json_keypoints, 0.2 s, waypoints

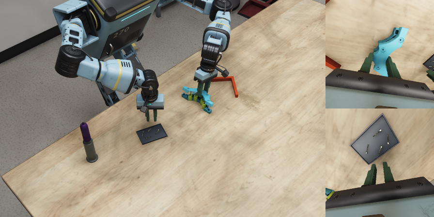R 510 -228 40, 0 0 -100, -71 -71 0, 20. L 561 38 50, 1 -21 -98, 4 -98 21, 37. Base. Camera 1423 -960 1251, -54 47 -70, 68 73 -4
{"right": {"points": [509.9, -227.5, 159.9, 523.8, -214.0, 39.8, 495.7, -242.1, 40.0]}, "left": {"points": [560.2, 62.4, 167.1, 562.0, 9.7, 55.6, 559.8, 65.7, 43.8]}, "base": [0.0, 0.0, 0.000]}

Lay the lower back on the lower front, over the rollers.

{"right": {"points": [510.0, -227.6, 159.8, 523.9, -214.0, 39.8, 495.8, -242.1, 39.9]}, "left": {"points": [557.8, 61.9, 165.0, 559.0, 27.2, 49.7, 558.2, 47.0, 45.5]}}
